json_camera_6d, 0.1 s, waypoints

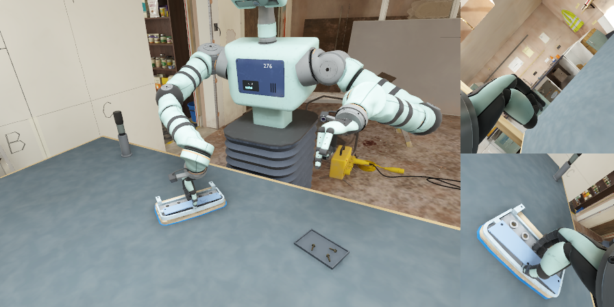R -118 144 868, 12 95 30, -42 -23 88, 34, tips 13 16 104, 18 63 105, 4 63 106. L 180 22 565, -34 94 -2, 57 22 79, 0, tips 17 -37 68, 15 -40 104, 5 -37 62. Base. Camera 549, -4 -90 -44
{"right": {"position": [-0.118, 0.144, 0.868], "rotation": [-0.900, 0.229, -0.371, -0.420, -0.230, 0.878], "gripper": 0.034, "thumb": [0.013, 0.016, 0.104], "index": [0.018, 0.063, 0.105], "middle": [0.004, 0.063, 0.106]}, "left": {"position": [0.180, 0.022, 0.565], "rotation": [-0.752, -0.256, 0.607, 0.567, 0.218, 0.794], "gripper": 0.000, "thumb": [0.017, -0.037, 0.068], "index": [0.015, -0.040, 0.104], "middle": [0.005, -0.037, 0.062]}, "base": [0.000, 0.000, 0.000]}

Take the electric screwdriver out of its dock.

{"right": {"position": [-0.119, 0.128, 0.861], "rotation": [-0.900, 0.231, -0.369, -0.420, -0.235, 0.877], "gripper": 0.034, "thumb": [0.013, 0.016, 0.105], "index": [0.018, 0.062, 0.105], "middle": [0.004, 0.063, 0.106]}, "left": {"position": [0.180, 0.022, 0.564], "rotation": [-0.746, -0.256, 0.615, 0.576, 0.215, 0.788], "gripper": 0.000, "thumb": [0.018, -0.037, 0.068], "index": [0.014, -0.039, 0.105], "middle": [0.005, -0.037, 0.062]}, "base": [0.000, 0.001, 0.000]}
